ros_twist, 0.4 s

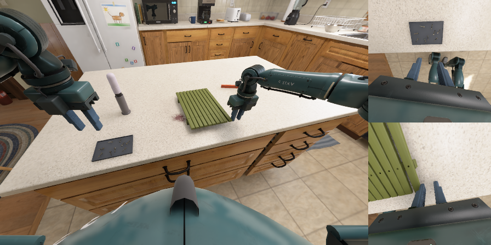R 544 -247 38, 0 0 -100, 27 -96 0, 22. L 346 266 190, 0 0 -100, 0 -100 0, 40. Base. Head 0 45. Camera 111 0 437, 71 0 -71, 0 -100 0

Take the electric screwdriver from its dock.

right_twist: {linear: {x: 0.001, y: -0.005, z: 0.004}, angular: {x: 0.00, y: 0.00, z: 0.00}}
right_gripper: {position: 0.021}
left_twist: {linear: {x: 0.000, y: 0.000, z: 0.000}, angular: {x: 0.00, y: 0.00, z: 0.00}}
left_gripper: {position: 0.040}
cmd_vel: {linear: {x: 0.000, y: 0.000}, angular: {z: 0.000}}
head: {pan: 0.00, tilt: 0.00}
